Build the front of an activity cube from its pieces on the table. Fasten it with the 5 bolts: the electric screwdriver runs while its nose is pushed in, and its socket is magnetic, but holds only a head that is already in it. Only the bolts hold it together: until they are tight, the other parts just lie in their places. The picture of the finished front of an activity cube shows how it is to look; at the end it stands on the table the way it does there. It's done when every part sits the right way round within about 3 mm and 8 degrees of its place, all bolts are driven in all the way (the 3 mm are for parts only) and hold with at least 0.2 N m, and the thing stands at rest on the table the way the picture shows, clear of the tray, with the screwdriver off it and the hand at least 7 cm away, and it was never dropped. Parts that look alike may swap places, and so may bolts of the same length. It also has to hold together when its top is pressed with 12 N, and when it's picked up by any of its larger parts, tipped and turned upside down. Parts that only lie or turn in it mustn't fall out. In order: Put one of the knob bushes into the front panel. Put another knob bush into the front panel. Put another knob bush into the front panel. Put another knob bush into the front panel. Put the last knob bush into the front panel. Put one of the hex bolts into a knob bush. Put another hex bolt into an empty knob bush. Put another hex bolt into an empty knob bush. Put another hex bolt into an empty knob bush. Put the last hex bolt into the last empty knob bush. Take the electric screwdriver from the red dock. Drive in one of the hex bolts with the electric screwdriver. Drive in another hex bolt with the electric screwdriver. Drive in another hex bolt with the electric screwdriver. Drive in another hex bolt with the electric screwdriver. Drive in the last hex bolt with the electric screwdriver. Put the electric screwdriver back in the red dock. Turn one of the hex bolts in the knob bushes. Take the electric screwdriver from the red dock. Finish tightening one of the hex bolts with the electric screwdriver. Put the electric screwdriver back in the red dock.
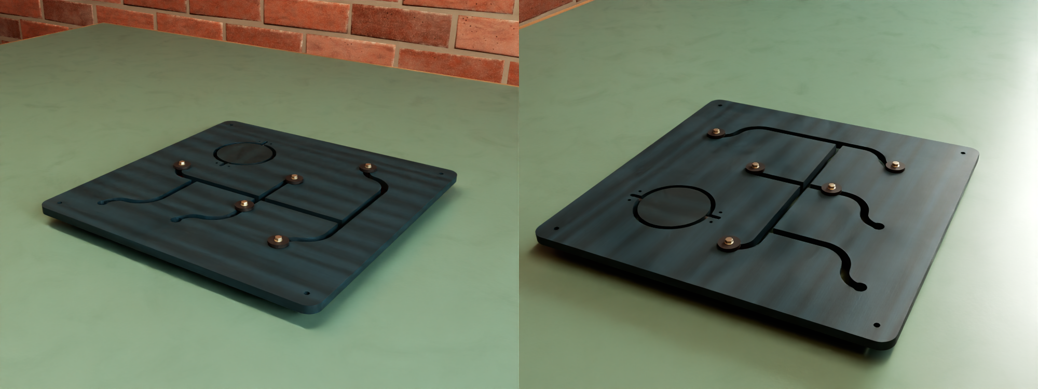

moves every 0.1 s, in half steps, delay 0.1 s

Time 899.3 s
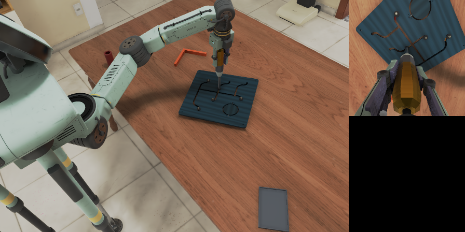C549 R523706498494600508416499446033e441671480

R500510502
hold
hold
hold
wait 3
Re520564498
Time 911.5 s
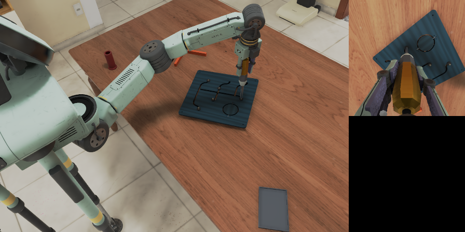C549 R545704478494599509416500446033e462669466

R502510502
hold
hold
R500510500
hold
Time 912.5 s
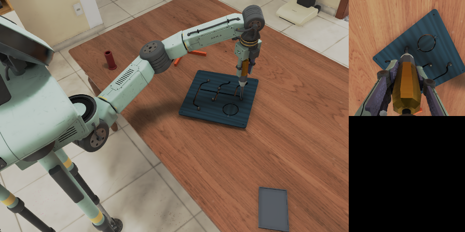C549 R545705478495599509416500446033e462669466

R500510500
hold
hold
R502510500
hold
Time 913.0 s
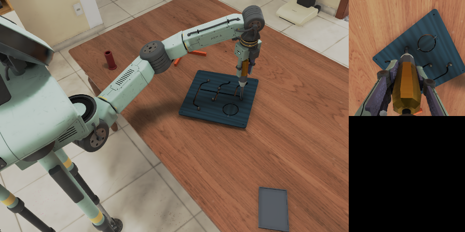C549 R545705478495599509416500446033e462670466

R500510500
hold
R500512502
hold
R502510500
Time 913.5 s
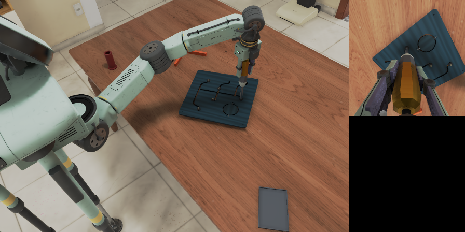C549 R545705478495599509416500446033e462670466

hold
hold
R500510500
hold
R500512502
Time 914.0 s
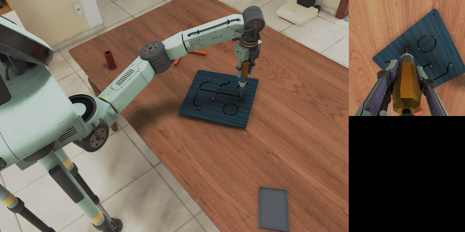C549 R545705478495599509416500446033e462670466

hold
hold
R502510500
hold
hold
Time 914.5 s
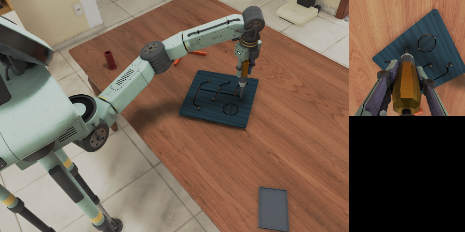C549 R545706478495599509416500446033e462670466

R500510500
hold
R500512500
hold
hold
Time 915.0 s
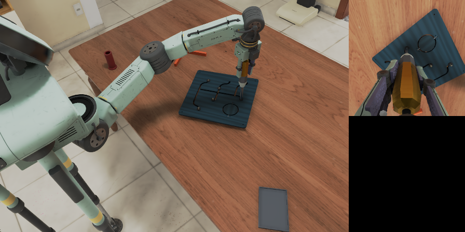C549 R545706478495599509416501446033e462670467

hold
hold
hold
hold
hold
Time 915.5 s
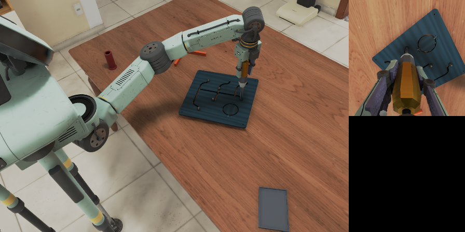C549 R545706478495599509416500446033e462670467

hold
hold
R500512500
hold
hold
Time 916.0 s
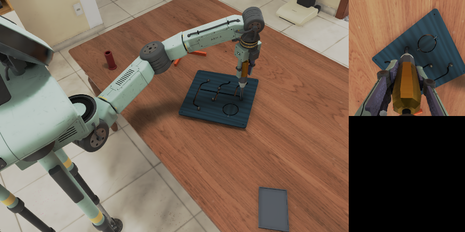C549 R545706478495599509416501446033e462670467

R502510502
hold
R502512500
hold
hold
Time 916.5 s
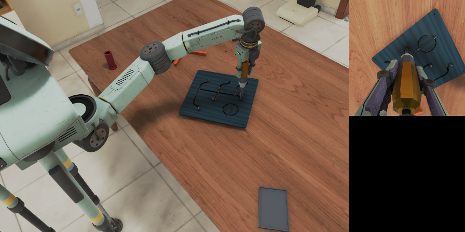C549 R545706478495599509416500446033e462670466

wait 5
Re519566494
hold
hold
R500510502
hold
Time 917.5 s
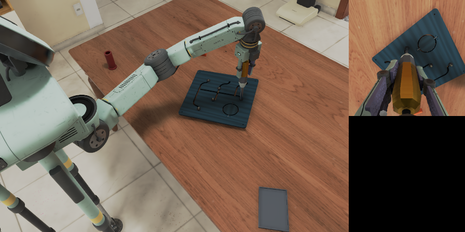C549 R545706478495599509416500446033e465678465

hold
hold
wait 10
R500502500
R500494500
R488496503498500492500e471498525
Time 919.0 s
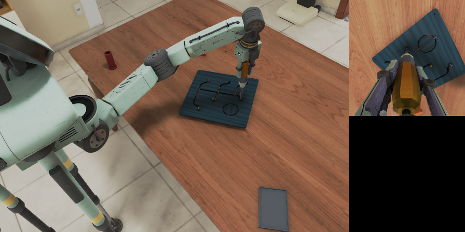C549 R545706478495599509416500446033e465678465

R476500501498500482500e436508552
R464504502498500474500e408516566
R460506503499500469500e398520564
R456510504499500467500e390520558
R456512504499500467500e388522548
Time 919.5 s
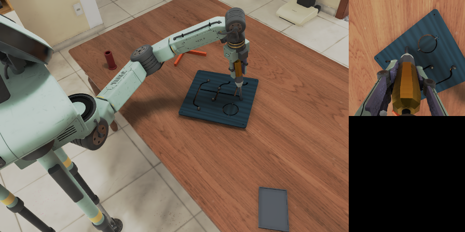C549 R538706479512599508417515446033e448680478

R457512502500500471500
R463512500499500476500
R471512500500500482500e438532514
R480508501499500488500
R485498499
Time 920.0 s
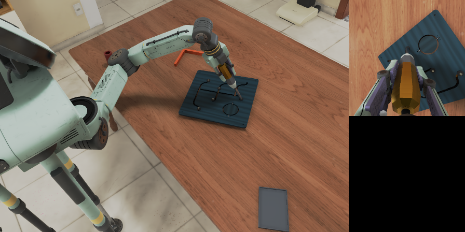C549 R528709479538592507424536446033e423690487

R487484499
R486464501500500508500
R480454502499500515500
R476458501501500522500
R476472501500500529500e521434493
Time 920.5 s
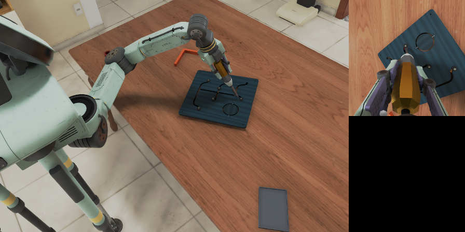C549 R524704480535593506423533446033e422686487

R478480501501500533500e522420489
R478482501501500533500e523420484
R480488501503502530500e524430480
R482494500503502530500e524438480
R485504499501500524500e519458483
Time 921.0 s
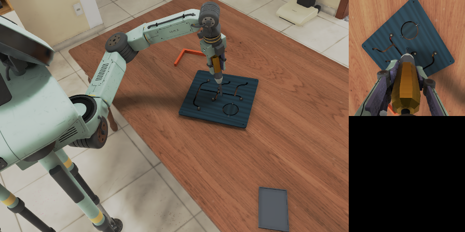C549 R518699480507599507416510447033e428667484

R489514498501500514500e510476491
R494514501499500506500
R498502500500500502500
hold
hold
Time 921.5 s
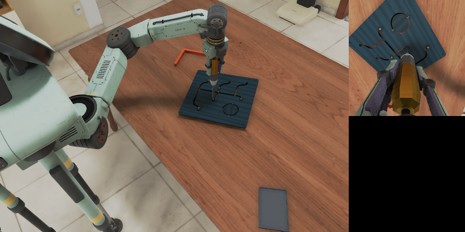C549 R515701480494600508415499447033e431662481

R500498500
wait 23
R498500502
R497506505
R497508505
hold
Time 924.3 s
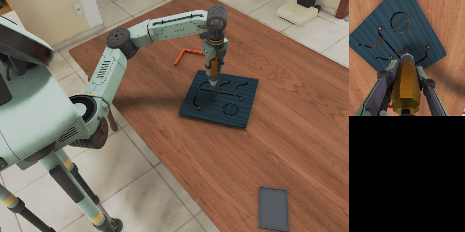C549 R515703481494600508415500447033e431663482

R498500500
R498500498
R500502500
R500502500
hold
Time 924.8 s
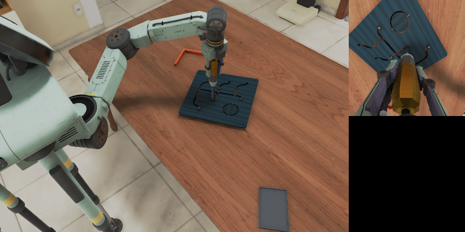C549 R515704481495600508415500447033e430663482

R498500500
hold
hold
hold
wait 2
Re530588507
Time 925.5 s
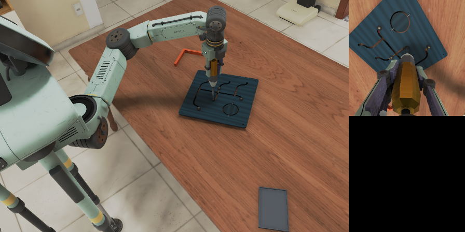C549 R515704481495600508415500447033e430663482

hold
hold
hold
hold
hold
